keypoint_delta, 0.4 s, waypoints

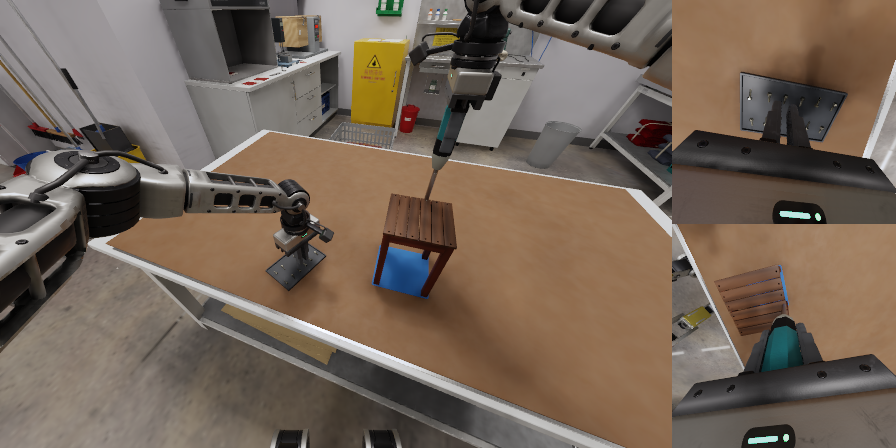R 214 187 424, 1 100 -1, 28 1 96, 34. L -94 500 383, 0 100 0, -66 0 -75, 9. Base. Head 0 44. Camera 531, 0 70 72, 100 0 0

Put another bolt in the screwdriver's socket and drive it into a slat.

R500504501509500531491500468 L500500500497501497503501504 B500500500
